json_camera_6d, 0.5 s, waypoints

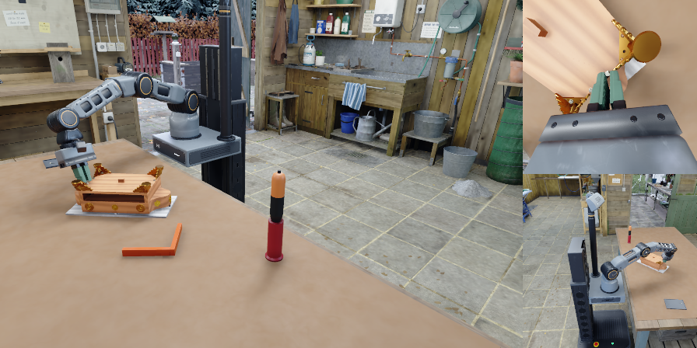R -558 15 1096, 26 95 16, -60 29 -74, 6. Base. Camera 549, 3 -92 -39
{"arm": {"position": [-0.558, 0.015, 1.096], "rotation": [0.755, -0.096, -0.649, -0.602, 0.291, -0.744], "gripper": 0.006}, "base": [0.000, 0.000, 0.000]}

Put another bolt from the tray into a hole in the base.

{"arm": {"position": [-0.558, 0.016, 1.096], "rotation": [0.756, -0.093, -0.648, -0.602, 0.292, -0.743], "gripper": 0.021}, "base": [0.000, 0.000, 0.000]}
